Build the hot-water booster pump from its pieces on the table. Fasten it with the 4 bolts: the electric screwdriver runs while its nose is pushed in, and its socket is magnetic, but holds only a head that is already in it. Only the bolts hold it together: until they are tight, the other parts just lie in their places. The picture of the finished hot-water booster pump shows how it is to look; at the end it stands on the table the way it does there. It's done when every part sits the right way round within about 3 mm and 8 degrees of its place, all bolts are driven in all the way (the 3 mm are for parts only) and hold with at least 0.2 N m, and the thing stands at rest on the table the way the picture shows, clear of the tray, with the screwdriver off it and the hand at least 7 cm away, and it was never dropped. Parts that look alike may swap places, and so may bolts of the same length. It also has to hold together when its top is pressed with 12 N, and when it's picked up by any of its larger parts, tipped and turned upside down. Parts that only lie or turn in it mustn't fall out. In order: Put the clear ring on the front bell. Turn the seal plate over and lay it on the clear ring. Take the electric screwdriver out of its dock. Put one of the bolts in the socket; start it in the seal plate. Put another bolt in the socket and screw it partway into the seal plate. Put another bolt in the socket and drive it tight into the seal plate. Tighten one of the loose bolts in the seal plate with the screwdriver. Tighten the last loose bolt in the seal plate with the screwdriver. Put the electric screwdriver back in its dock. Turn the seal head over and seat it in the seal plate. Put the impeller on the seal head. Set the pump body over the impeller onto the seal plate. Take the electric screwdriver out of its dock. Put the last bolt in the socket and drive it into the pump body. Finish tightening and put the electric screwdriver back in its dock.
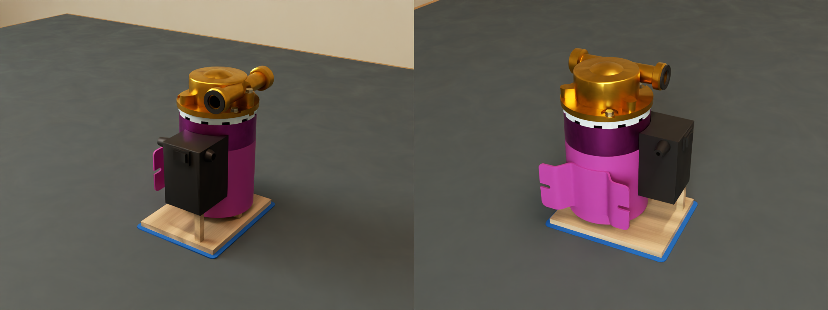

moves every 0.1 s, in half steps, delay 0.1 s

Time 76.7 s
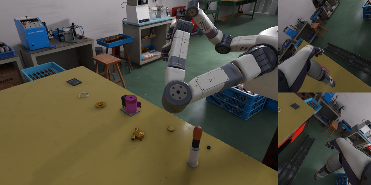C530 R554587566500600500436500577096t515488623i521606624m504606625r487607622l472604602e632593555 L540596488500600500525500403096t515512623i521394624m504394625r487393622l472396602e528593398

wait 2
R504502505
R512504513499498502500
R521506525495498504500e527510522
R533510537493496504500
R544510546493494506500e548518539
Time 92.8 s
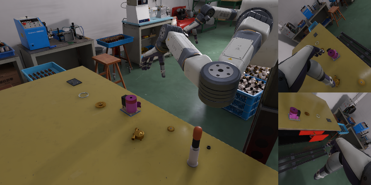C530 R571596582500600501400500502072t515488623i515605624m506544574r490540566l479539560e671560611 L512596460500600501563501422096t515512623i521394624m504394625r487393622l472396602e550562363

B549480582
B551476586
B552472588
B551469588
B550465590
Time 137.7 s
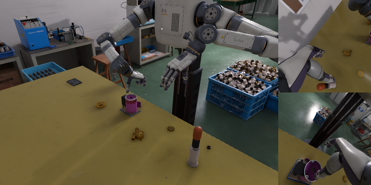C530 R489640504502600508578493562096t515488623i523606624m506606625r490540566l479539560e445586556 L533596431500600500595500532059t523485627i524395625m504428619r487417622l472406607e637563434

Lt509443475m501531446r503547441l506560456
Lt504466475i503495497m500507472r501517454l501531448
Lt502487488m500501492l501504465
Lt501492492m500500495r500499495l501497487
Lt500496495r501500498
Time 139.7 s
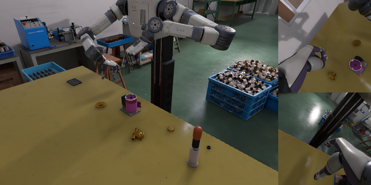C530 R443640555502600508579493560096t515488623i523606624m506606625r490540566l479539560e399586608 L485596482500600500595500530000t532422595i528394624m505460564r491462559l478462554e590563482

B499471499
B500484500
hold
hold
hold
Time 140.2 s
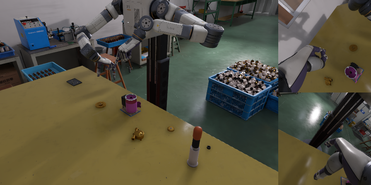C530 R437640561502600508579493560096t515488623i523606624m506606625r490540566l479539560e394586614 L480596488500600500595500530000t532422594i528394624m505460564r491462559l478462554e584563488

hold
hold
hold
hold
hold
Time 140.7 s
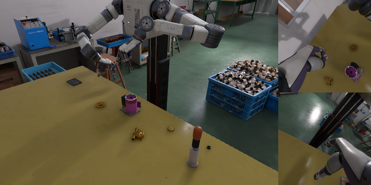C530 R437640561502600508579493560096t515488623i523606624m506606625r490540566l479539560e394586614 L480596488500600500595500530000t532422594i528394624m505460564r491462559l478462554e585563488

hold
hold
hold
hold
hold
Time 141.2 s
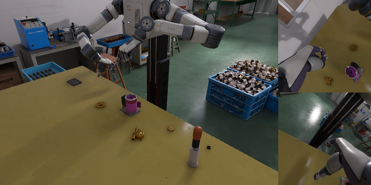C530 R437640561502600508579493560096t515488623i523606624m506606625r490540566l479539560e394586614 L480596488500600500595500530000t532422594i528394624m505460564r491462559l478462554e584563488

hold
hold
hold
R499502498500504500500t500511502i500491502m500491500
R498504492498510501500m500489500
R498508486496520501500i500492501m500495500
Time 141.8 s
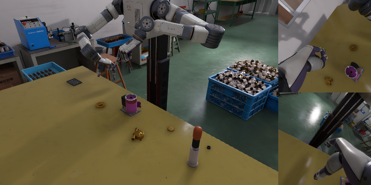C530 R438640560502600508580493560096t515489623i523604625m506605625r490540566l479539560e394586614 L480596488500600500595500530000t532422594i528394624m505460564r491462559l478462554e585563488

R499510480494528502500i500496500m500496500
R498512478495534504500t500508501i500498500m500497500l500500499
R497514474493536504500t500521501i500492502m500489500r500500497l500500497
R498514471493538504500t501532498i499486501m500485499 L499504502
R500514471492538502500t500493499i500501499m500502500r500500501l500500501 L495512505
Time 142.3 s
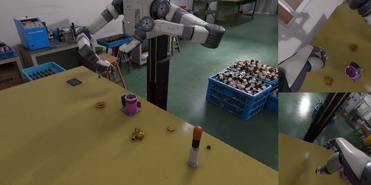C530 R437643554501600503593498536066t515511626i523592627m506591625r490540564l479539558e394588618 L480596488500600500595500530000t532422594i528394624m505460564r491462559l478462554e584563488

R500512471492538502500r500500502l500500502 L492522510499500502500
R500512469492538502500 L492528515499498504500
R500512471493538504500r500500501 L491534519499498504500
R498514471491538505500 L488542524499498504500
R498514471491538505500 L487550527497498505500
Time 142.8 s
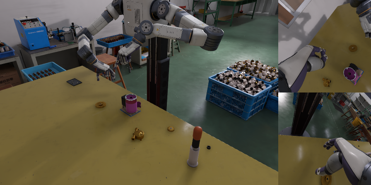C530 R437646546498600497600502502081t515499625i523595625m506595625r490540566l479539559e395591622 L478603491497600499595503531000t532422594i528394624m505460564r491462559l478462554e584568490

R498516471492538502500 L485554529497498505500
R500514469492538502500e503508512 L483554528497498505500
R501514473492536502500 L482554526497498505500
R501512473493538504500 L480556526498498507500
R499512475493538504500 L482556526
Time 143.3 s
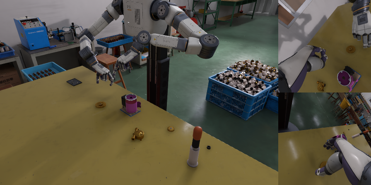C530 R436650539494599492595504469082t515498625i523595625m506595625r490540566l479539559e396594626 L473616498493600497594508533000t532422595i528394624m505460564r491462559l478462554e581581494

R499512473492538502500 L483556528497498505500
R498512471492536502500 L483554528497498505500
R502514468493538504500 L483556530498498507500
R504512468491538505500 L483554530498498507500
R504510470491538505500 L483554530498498507500
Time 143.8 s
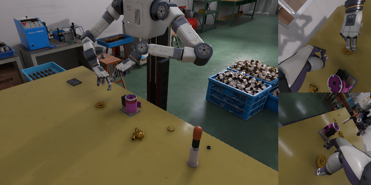C530 R436653531488599489579503439082t515498625i523595625m506595625r490540566l479539559e400599627 L469630505488599495593513534000t532422594i528394624m505460564r491462559l478462554e579593502

R501510473493538504500 L483556528497498505500
R499512473493538504500 L483556528497498505500
R498514471493538504500 L483556528497498505500
R500514471493536504500 L483554530499498504500
R501514473492534502500 L485552529500496506500
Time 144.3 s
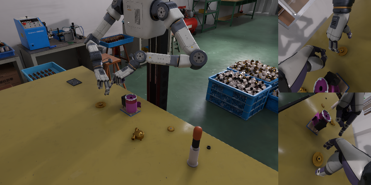C530 R435656524481597488555501416082t515498625i523595625m506595625r490540566l479539559e407606627 L464645512484598493592518535000t532422594i528394624m505460564r491462559l478462554e577604513

R497512476495530504500 L485550527498496507500
R499510480495526504500 L486550525497498505500
R502502479494522502500 L485550529499500504500i503498498
R506496478494518502500i500507499 L488548530501502502500i506504500
R508490477494514500500i500511498 L488548532500504500500i511502499
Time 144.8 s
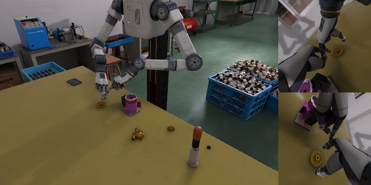C530 R434661520476597491533499406077t515498625i523586627m506595625r490540566l479539559e415612626 L460656516478597490589524539000t532422594i516386620m505460564r491462559l478462554e575612525

R509486481496508499500i501515497 L488544532502506499500
Ri500503499 L491532513498502501500i505498498
R500500500i500499501 L492526510i501499500
Ri500497501 L494522510499500502500
L494518510i499500501
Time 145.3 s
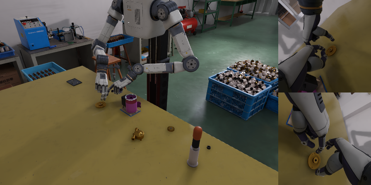C530 R435659517475596490528497404083t515498625i524597625m506595625r490540566l479539559e417613624 L458665522477597490589525538000t532422594i530390621m505460564r491462559l478462554e573615531

L498514507
hold
hold
hold
hold
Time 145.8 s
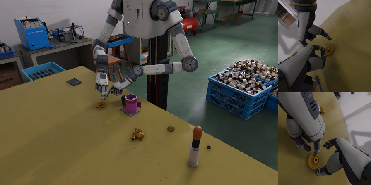C530 R435659518475596490529497404082t515498625i524595625m506595625r490540566l479539559e417613624 L457667523476597490589526538000t532422594i529390621m505460564r491462559l478462554e573616533

hold
hold
hold
L498500501
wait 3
R498502501 L499502498
R496512499 L493516498
R491522498 L484530496
R493530498 L482540497e478510504
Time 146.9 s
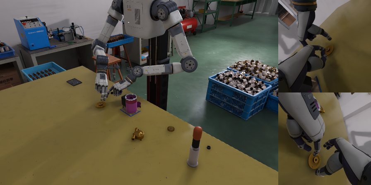C530 R434661517475596490529497404082t515498625i524595625m506595625r490540566l479539559e417613624 L456670523476597490589526538000t532422594i529390621m505460564r491462559l478462554e571617533

R493530498 L484542496
R496526499498500501500 L493536498
R496518499 L499526496
R498510501
hold
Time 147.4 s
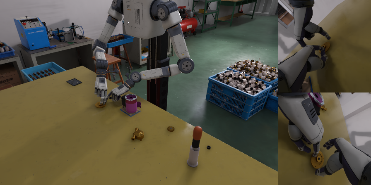C530 R433667517475596489529497404082t515498625i524595625m506595625r490540566l479539559e418613625 L454678522476597490589526538000t532422594i529390621m505460564r491462559l478462554e568619535

L500500500
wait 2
L500502500
L500506500
L500508500
L500508500
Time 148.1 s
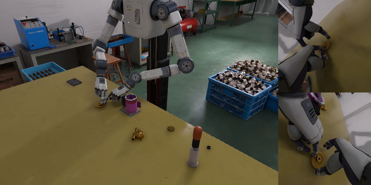C530 R433667517475596489529496404082t515498625i524595625m506595625r490540566l479539559e418613625 L454679522476597490589526538000t532422594i529390621m505460564r491462559l478462554e568619535

L500510500
L500510500500500500500i500501500
hold
L500508500i500502501
L500508500i500503501
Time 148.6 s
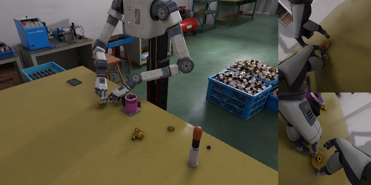C530 R433667517475596489529496404082t515498625i524595625m506595625r490540566l479539559e418613625 L454680522475596490588527538000t532422594i529389621m505460564r491462559l478462554e568619536

hold
hold
hold
hold
Li500502501
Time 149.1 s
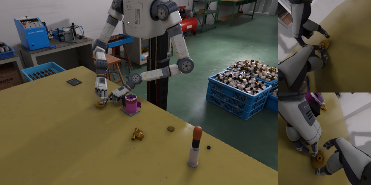C530 R433667517475596489529496404082t515498625i524595625m506595625r490540566l479539559e418613625 L454680522474596490588527538000t532422594i529390621m505460564r491462559l478462554e567619536

hold
L502508499e497510536
hold
hold
L499508498i500504502
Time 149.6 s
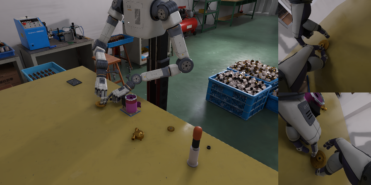C530 R433667517475596489529496404082t515498625i524595625m506595625r490540566l479539559e418614625 L454680522474596490588528538000t532422594i529389621m505460564r491462559l478462554e568620541

hold
L499510498
hold
hold
R497508497501500498500 Li500503501
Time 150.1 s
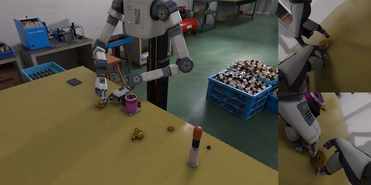C530 R433667517475596489529496404082t515498625i524595625m506595625r490540566l479539559e418614625 L454680522474596490588528538000t532422594i529389621m505460564r491462559l478462554e568620542

R492520494502500493500
R490528492502500491500
R490530494502500493500 Li500504501
R493528496503500495500
R495524495
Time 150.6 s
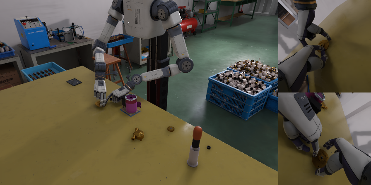C530 R432672516480597491529497404082t515498625i524595625m506595625r490540566l479539559e418613623 L454681522474596490588528538000t532422594i529389621m505460564r491462559l478462554e568621542

R497516497 Li500505502
hold
L500510500
hold
hold
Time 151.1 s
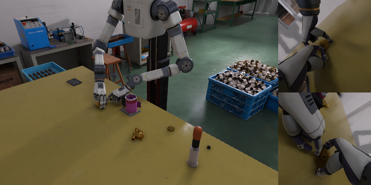C530 R432675516480598491529497404082t515498625i524595625m506595625r490540566l479539559e419613622 L454681522473596490588529538000t532422594i529389621m505460564r491462559l478462554e568621542

Rt500506500i500493500m500493500 Li500506502
Rt500502500i500499500m500499500
Rt500507501i500497501m500497500r500500498l500500499
Rt500511500i500495500m500495499r500500497l500500497
Rt500512500l501500497
Rm500495500r500500497 Li500506502
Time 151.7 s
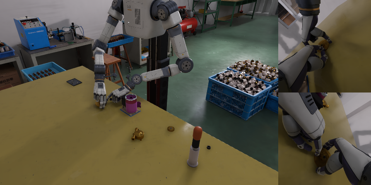C530 R432675516480598491528497404071t515505625i524591626m506591625r490540565l479540558e419613622 L454681522473596490588529538000t532422594i529390621m505460564r491462559l478462554e568621542

Rt500510500i499495500m500494500r500500497l501501498
Rt500511500l500500498
Rr500500497l500500498
Rl500500498
Ri500496500r500501497l500500498 Li500507502
Rr500501497l500501498
hold
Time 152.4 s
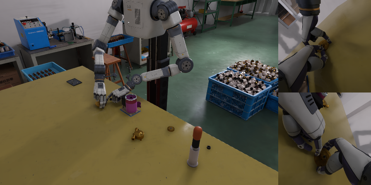C530 R431675516480598491528497404066t515506625i524587626m506588625r490541559l479540553e419613622 L454680522473596490588529538000t532422594i529390621m505460564r491462559l478462554e568621542

Rr500501498l500501499 Li500507503
Rl500501499 L502506499
Rr500501499 L504500501
Rr500501499 L509490504
R498498499 L516478506
R498490499r500501499 L525466510i500501500
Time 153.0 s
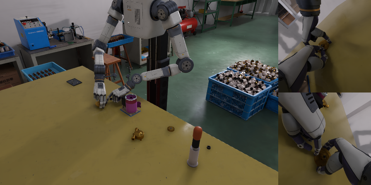C530 R431675516480598491529497404066t515506625i524587626m506588625r490542556l479542551e419613622 L455679523475596490588527538000t532422594i529396624m505460564r491462559l478462554e570620541

R500482500t501511499 L537458515i500496498
R500476500 L545458521i500494498
R500472500 L546462523
R498472499m500494499 L544470523
R498478499t500511500 L538476518
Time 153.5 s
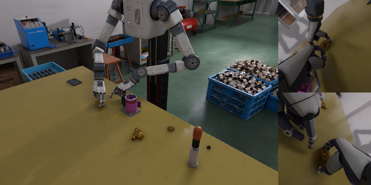C530 R431670515480598491529497404066t516507624i524588626m506588625r490543556l479542551e417612622 L465669527476596490589526538000t532422594i529390622m505460564r491462559l478462554e581614543

R498488501 L527486513
L514494506
hold
hold
hold
